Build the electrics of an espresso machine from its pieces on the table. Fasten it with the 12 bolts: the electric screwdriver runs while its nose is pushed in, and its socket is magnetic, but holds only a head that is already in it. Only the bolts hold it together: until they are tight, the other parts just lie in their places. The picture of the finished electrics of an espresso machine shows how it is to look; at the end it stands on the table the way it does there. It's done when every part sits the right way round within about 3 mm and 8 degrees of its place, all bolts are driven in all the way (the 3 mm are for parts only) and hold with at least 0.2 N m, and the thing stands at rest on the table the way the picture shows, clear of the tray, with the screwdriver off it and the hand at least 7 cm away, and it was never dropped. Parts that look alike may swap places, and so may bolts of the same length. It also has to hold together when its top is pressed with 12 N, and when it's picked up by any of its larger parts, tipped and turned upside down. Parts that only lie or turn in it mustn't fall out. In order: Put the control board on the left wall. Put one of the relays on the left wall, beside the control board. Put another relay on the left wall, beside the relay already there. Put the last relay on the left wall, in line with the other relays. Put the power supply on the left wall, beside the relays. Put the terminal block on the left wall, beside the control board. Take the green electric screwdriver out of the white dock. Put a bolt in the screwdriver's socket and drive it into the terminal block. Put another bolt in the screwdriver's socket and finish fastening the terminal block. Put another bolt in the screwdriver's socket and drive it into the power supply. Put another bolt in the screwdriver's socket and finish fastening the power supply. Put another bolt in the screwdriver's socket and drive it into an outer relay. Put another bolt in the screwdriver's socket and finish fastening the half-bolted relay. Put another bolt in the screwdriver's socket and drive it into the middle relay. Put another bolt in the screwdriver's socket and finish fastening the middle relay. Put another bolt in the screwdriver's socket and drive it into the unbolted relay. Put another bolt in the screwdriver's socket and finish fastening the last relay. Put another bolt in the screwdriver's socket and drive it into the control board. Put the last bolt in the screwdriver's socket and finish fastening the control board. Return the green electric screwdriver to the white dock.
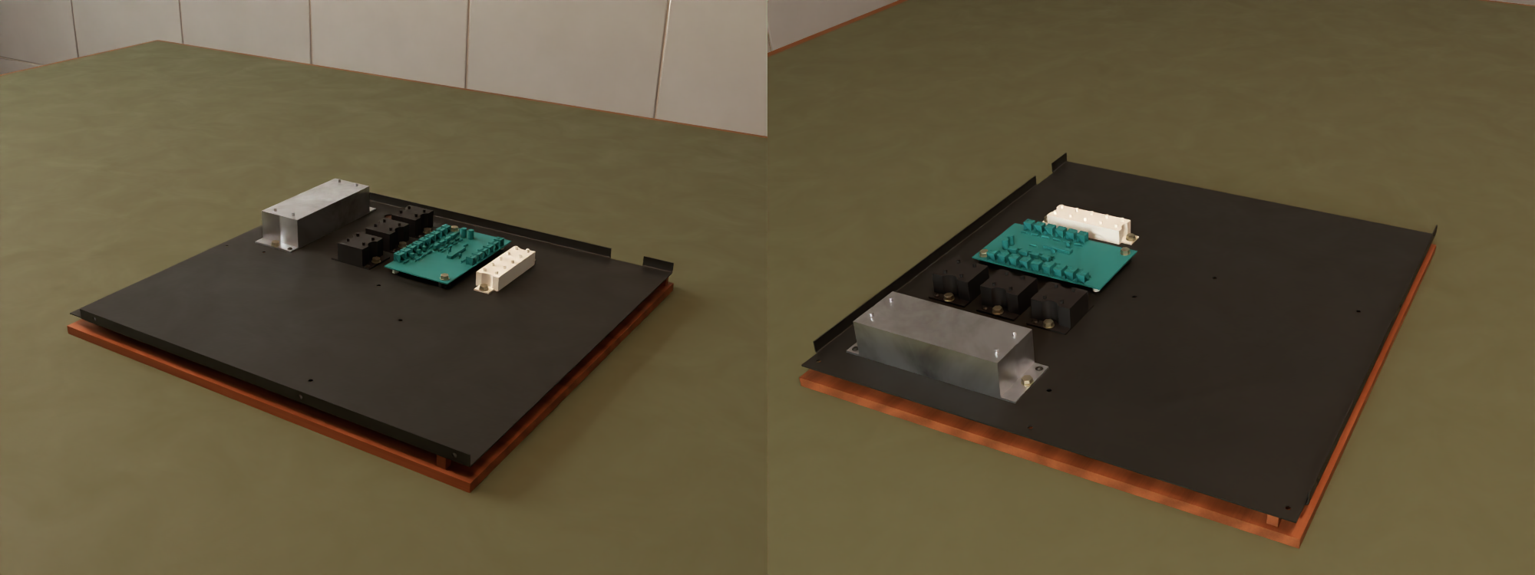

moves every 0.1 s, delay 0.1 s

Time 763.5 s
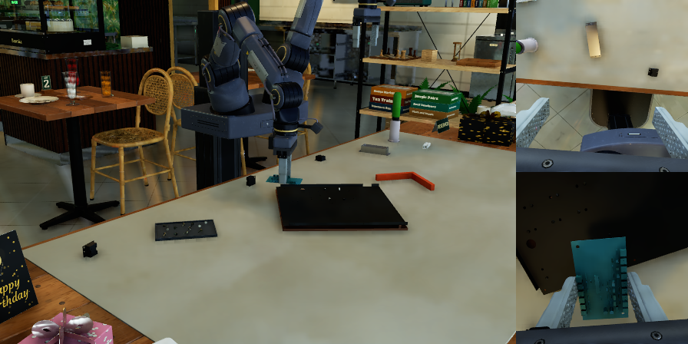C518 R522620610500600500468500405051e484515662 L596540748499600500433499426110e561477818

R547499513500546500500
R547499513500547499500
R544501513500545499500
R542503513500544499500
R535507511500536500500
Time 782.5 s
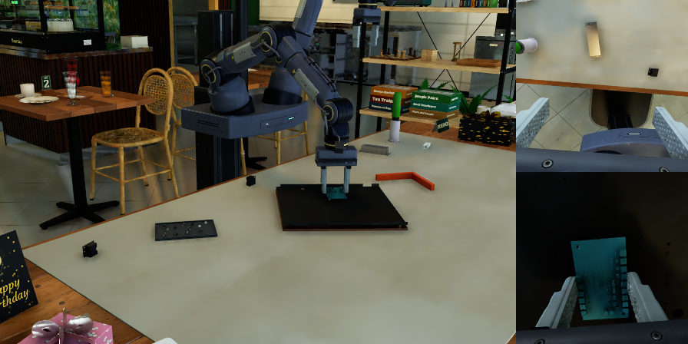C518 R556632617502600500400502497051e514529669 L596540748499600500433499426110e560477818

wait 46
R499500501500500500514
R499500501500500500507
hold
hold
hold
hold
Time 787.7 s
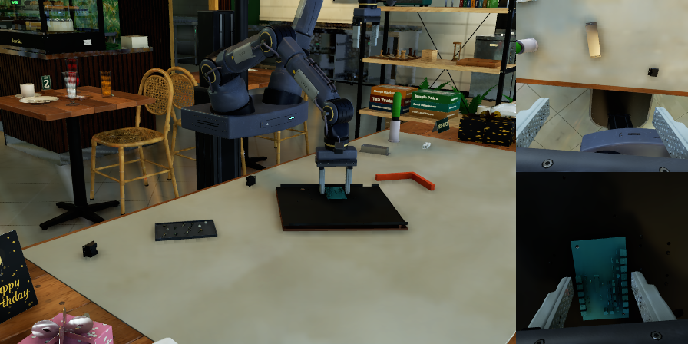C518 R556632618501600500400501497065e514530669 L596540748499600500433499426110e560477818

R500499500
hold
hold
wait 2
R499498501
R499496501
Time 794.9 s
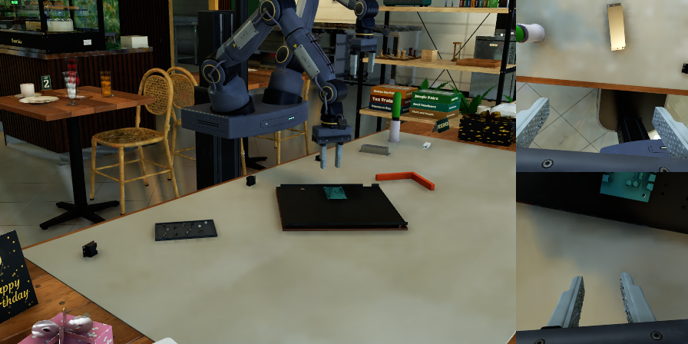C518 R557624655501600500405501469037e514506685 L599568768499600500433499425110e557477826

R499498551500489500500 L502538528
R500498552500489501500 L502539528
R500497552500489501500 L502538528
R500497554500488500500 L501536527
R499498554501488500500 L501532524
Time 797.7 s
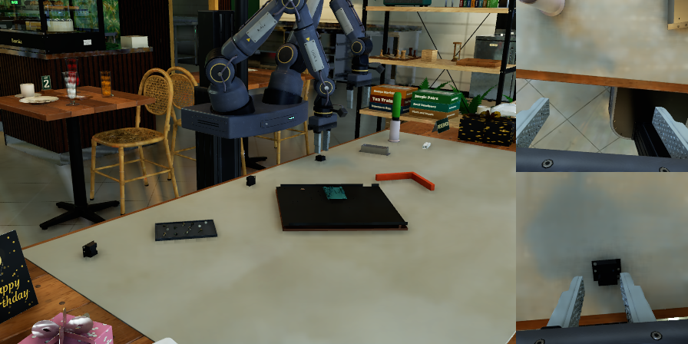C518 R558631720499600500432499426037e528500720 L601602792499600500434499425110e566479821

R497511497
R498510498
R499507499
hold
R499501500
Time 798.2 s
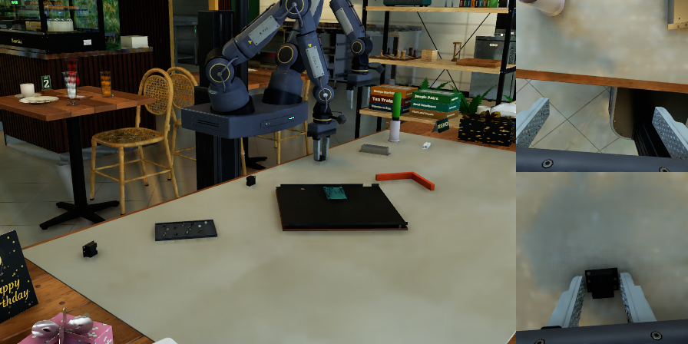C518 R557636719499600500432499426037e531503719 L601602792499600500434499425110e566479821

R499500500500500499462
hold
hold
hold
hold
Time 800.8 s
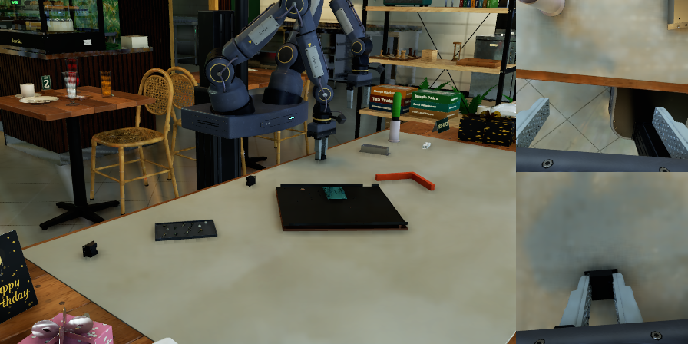C518 R557635719500600500432500426022e531503719 L601602792499600500434499425110e566479821

R498480494500501500500
R496478487500504501500
R494481476501506501500
R493487466501508500500
R493492459500510500500
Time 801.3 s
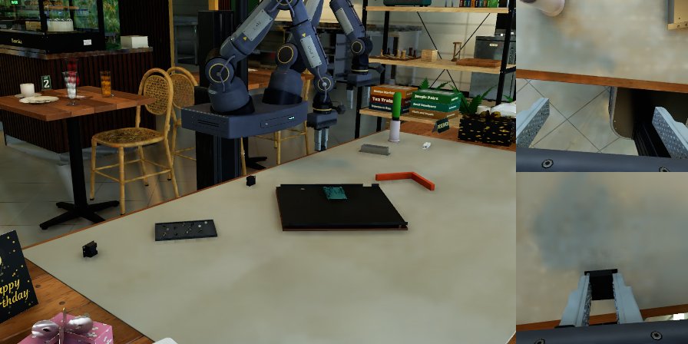C518 R556625712500600500428500431022e523496715 L601602792499600500434499425110e566479821

R492495454499512500500
R492496452499512500500
R491496452500512500500
R491496451500512499500
R491496453499512499500
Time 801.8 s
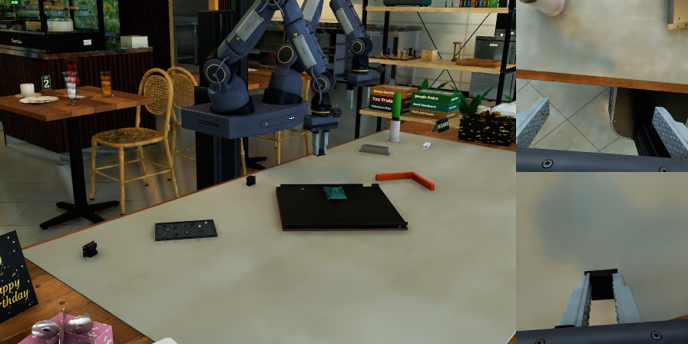C518 R551623684500600500413500450022e514496698 L601602792499600500434499425110e566479821

R491496452499512500500
R491496452500512500500
R491496451500512500500
R492496452500512500500
R492496453499512500500
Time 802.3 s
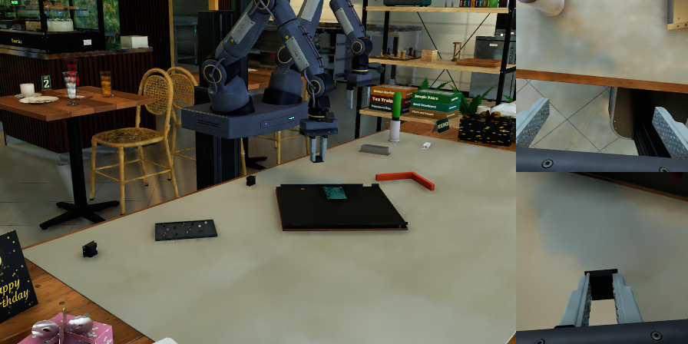C518 R547621657500600500404500471022e509500687 L601602792499600500434499425110e566479821

R491496453499512500500
R491497454500511500500
R491498454500511500500
R492501459499510499500
R493505467499508499500
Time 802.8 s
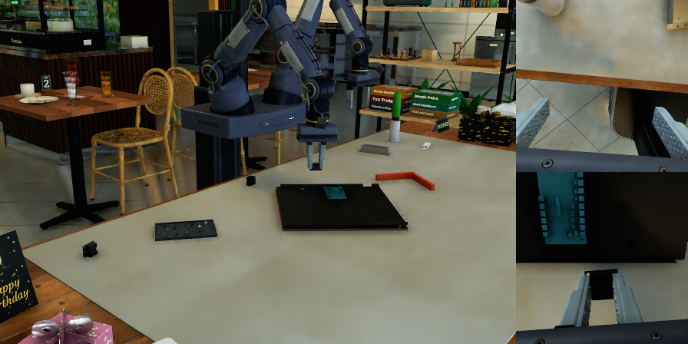C518 R543620634500600500400500490022e507506679 L601602792499600500434499425110e566479821

R495510478500505500500
R498515490500503500500
R500516497
R499514499
R499510500
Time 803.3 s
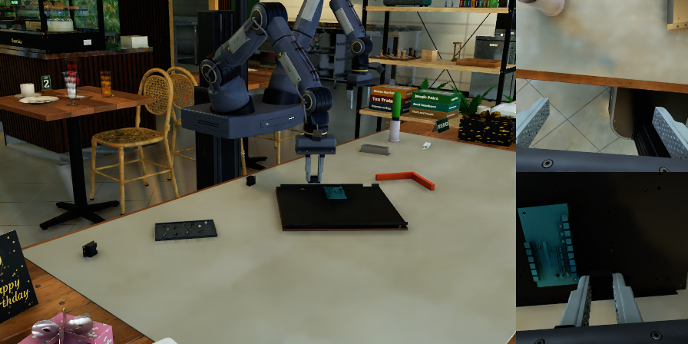C518 R542627626500600500400500498022e508514673 L601602792499600500434499425110e566479821

R499506501
R500503501
hold
R499499500
hold
hold
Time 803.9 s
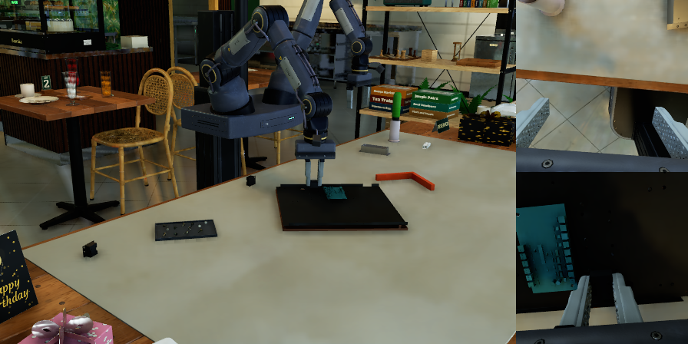C518 R542629626500600500400500498022e508516672 L601602792499600500434499425110e566479821

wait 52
R500500501
R500501501
R499502501
R499503500
R499504501499500500500
R499504501
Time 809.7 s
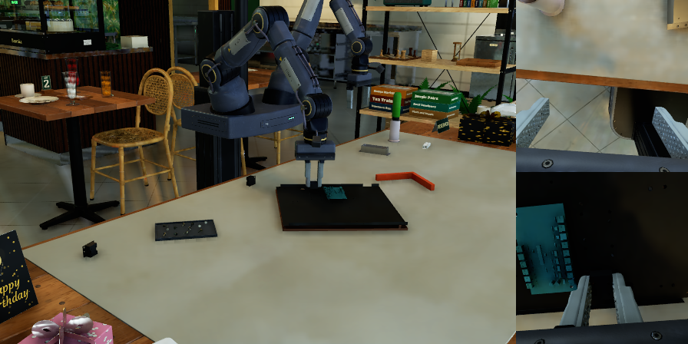C518 R542630626500600500400500498022e509517672 L601602792499600500434499425110e566479821

R499503501
R499503500
R500502500
R500501500
R499501500
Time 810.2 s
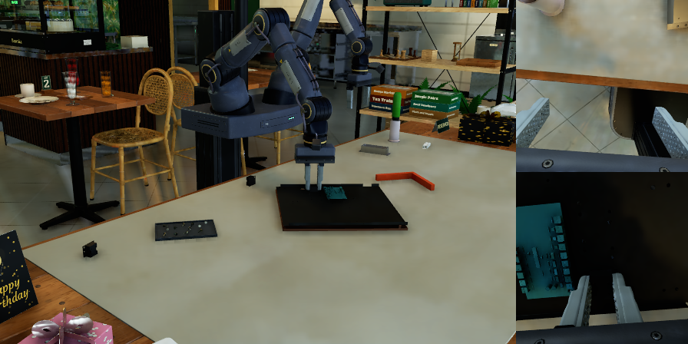C518 R542633626500600499400500498022e509518672 L601602792499600500434499425110e566479821

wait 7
R499501500500500500514
R499501500500500500508
hold
hold
hold
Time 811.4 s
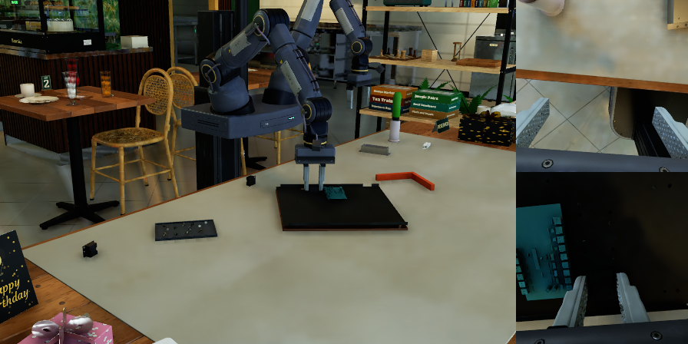C518 R542633626500600499400500498036e509518671 L601602792499600500434499425110e566479821

hold
hold
hold
R499498501
R499497501
R500495500
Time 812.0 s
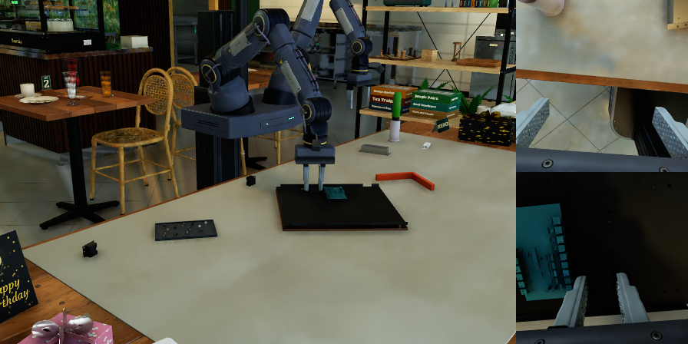C518 R541633626500600499400500498030e509518671 L601602792499600500434499425110e566479821

R500491500
R499488500
R499486501
R500488501
R500490501
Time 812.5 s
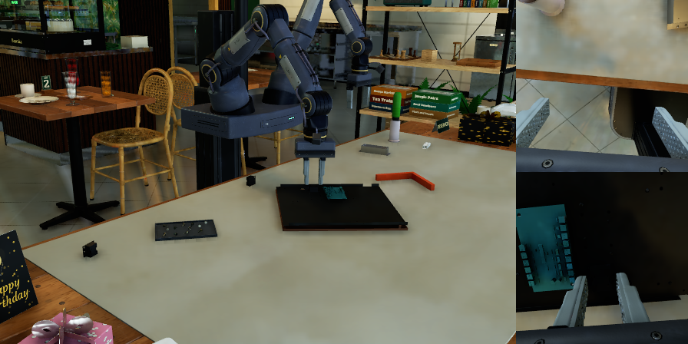C518 R541628626500600499400500498030e508515673 L601602792499600500434499425110e566479821

R499493501
hold
hold
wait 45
R499499501500500500508
R495499503499498499500
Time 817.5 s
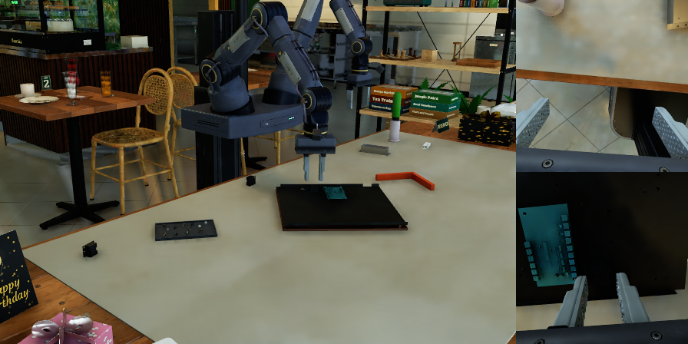C518 R541626626500600499400500498030e508513673 L601602792499600500434499425110e566479821

R490499506497495497500
R480500510495491494500
R470500515492486491500
R463499519490482489500
R460498522488481489500
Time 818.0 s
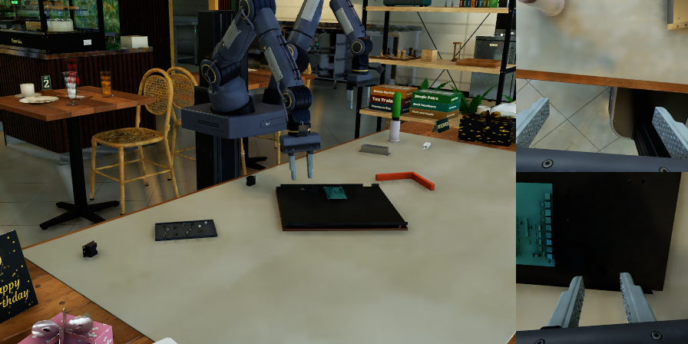C518 R529626633514598489403511476038e493503674 L601602792499600500434499425110e566479821

R457499523487480489500
R457499524486480490500
R457498524484481491500
R458498524483481491500
R458498524482482491500e439509499
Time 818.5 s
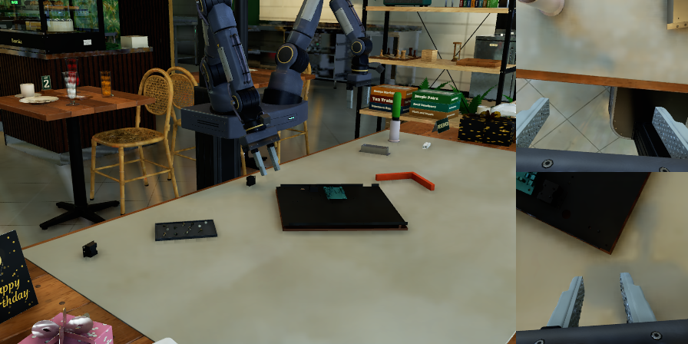C518 R506625646538588472422515439038e460500672 L601602792499600500434499425110e566479821

R458498523482483492500
R465500520483485493500
R471503517485487494500
R482507511489491496500
R493509504493495498500
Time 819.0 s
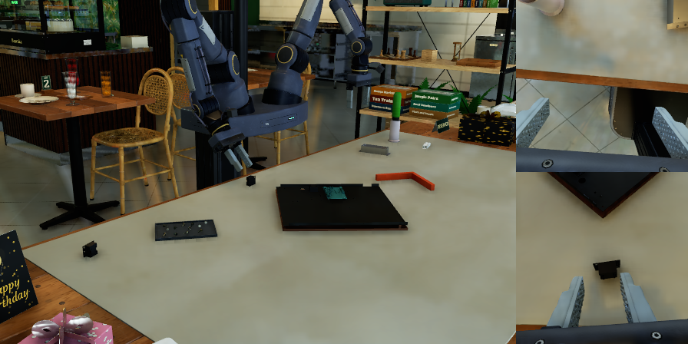C518 R490626655556574461441503420038e441506672 L601602792499600500434499425110e566479821

R501509499497497499500
R504507497
R503504498
hold
hold
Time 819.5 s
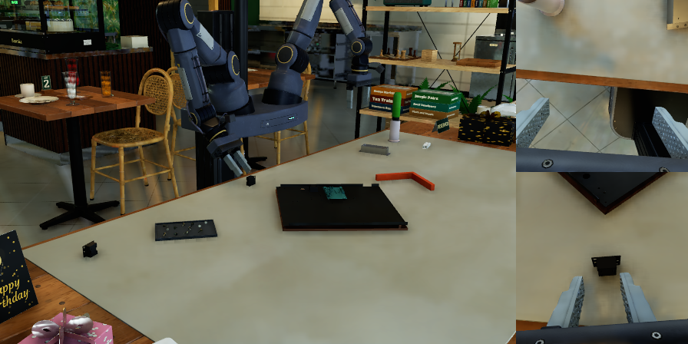C518 R491629654558571461444500417038e439512668 L601602792499600500434500425110e566479821

hold
hold
R500500501
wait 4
R500499500
R501501498
R502503496
R504506494500501500500
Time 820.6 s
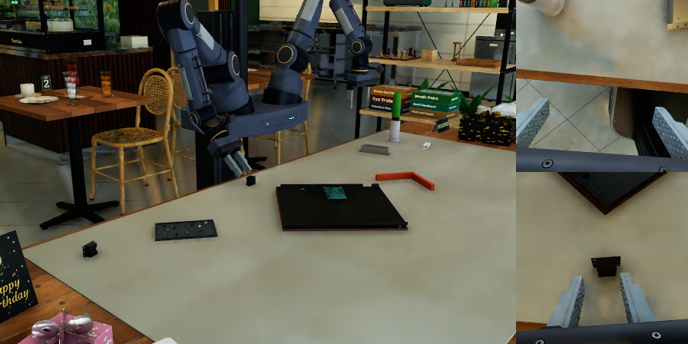C518 R491630654558571461444500417038e439513667 L601602792499600500434500425110e566479821

R506508493
R507509493
R506508494
R504505497
hold
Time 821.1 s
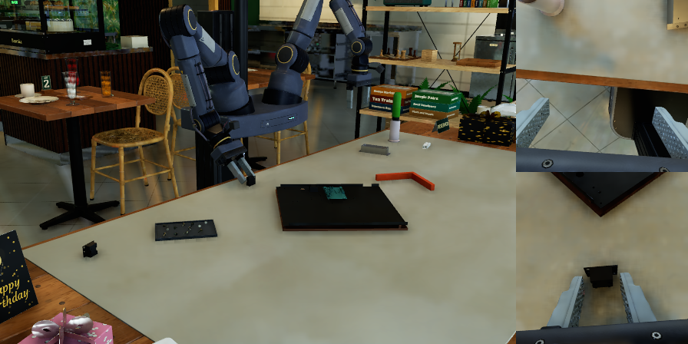C518 R494635650558571460443500418038e442518663 L601602792499600500434500425110e566479821

R500500501499500499500
R500499501499500499462
R500499501500500500500
hold
hold
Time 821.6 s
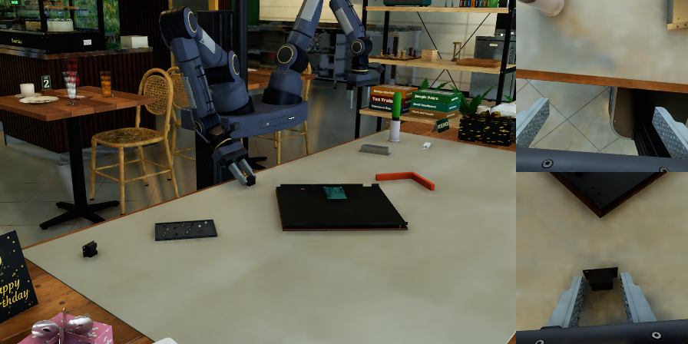C518 R495635650558571460443500418038e441518663 L601602792499600500434500425110e566479821

hold
hold
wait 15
R499497501
R499494501
R500487501
